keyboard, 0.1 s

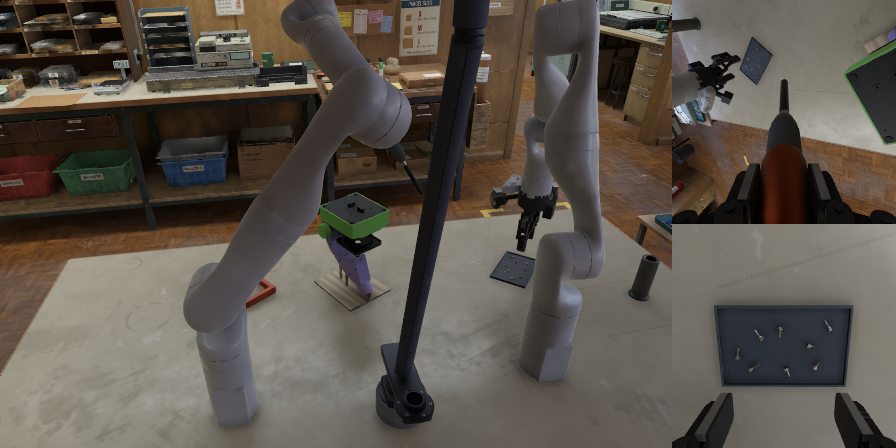R 492 707 1122, 0 100 -1, 56 1 83, 70. L 97 366 1055, 49 82 29, -86 50 4, 34. Camera 813, -2 50 87, 100 3 0

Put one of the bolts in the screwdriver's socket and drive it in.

R> a1 s2 q3 x40 L> x34
